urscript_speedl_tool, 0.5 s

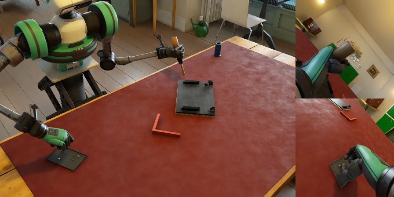R -368 918 949, -4 98 20, 99 1 15, 6, tips 18 32 106, 18 62 108, 6 43 74, -10 40 66, -21 39 60. L 155 736 1487, -10 -28 -95, -95 32 0, 0, tips 14 -48 121, 23 -43 123, 5 -46 123, -9 -34 65, -21 -36 65. Base. Camera 1720, 0 58 82, 100 0 0

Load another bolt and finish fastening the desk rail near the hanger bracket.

speedl(in_tool([0.000, -0.005, 0.004, 0.02, 0.02, -0.16]), a=5) # right
rq_move(239) # right
set_thumb([0.000, 0.000, 0.000]) # right
set_index([0.000, 0.000, 0.000]) # right
set_middle([0.000, 0.000, 0.000]) # right
set_ring([0.000, 0.000, 0.000]) # right
set_little([0.000, 0.000, 0.000]) # right
speedl(in_tool([0.000, 0.000, 0.000, 0.00, 0.00, 0.00]), a=5) # left
rq_move(255) # left
set_thumb([0.000, 0.000, 0.000]) # left
set_index([0.000, -0.002, 0.000]) # left
set_middle([0.000, 0.000, 0.000]) # left
set_ring([0.000, 0.000, 0.000]) # left
set_little([0.000, 0.000, 0.000]) # left
set_base([0.000, 0.000, 0.000])
